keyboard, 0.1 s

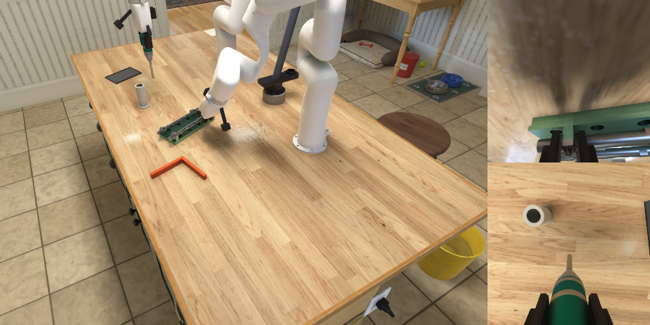R -394 526 1356, 0 100 1, -57 -1 82, 37. L -133 715 1098, -33 83 45, -81 0 -58, 15. Camera 771, 0 66 76, 100 0 0

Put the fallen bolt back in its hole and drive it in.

R> x37
